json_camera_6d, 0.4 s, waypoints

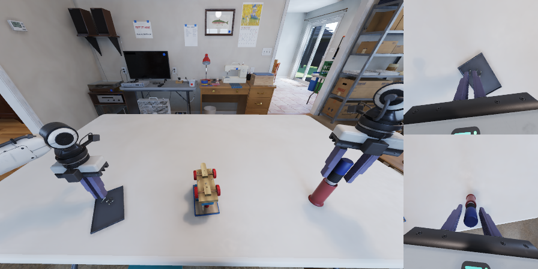R 439 132 437, 0 84 54, 94 19 -30, 52. L -376 219 497, 1 84 54, 100 -4 4, 12. Base. Camera 497, 0 -84 -54
{"right": {"position": [0.439, 0.132, 0.437], "rotation": [0.352, -0.505, 0.788, 0.936, 0.191, -0.296], "gripper": 0.052}, "left": {"position": [-0.376, 0.219, 0.497], "rotation": [-0.055, -0.541, 0.839, 0.998, -0.035, 0.043], "gripper": 0.012}, "base": [0.000, 0.000, 0.000]}

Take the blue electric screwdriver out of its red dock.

{"right": {"position": [0.440, 0.142, 0.444], "rotation": [0.352, -0.507, 0.787, 0.936, 0.191, -0.295], "gripper": 0.052}, "left": {"position": [-0.375, 0.220, 0.497], "rotation": [-0.055, -0.541, 0.839, 0.998, -0.035, 0.043], "gripper": 0.012}, "base": [0.000, 0.000, 0.000]}
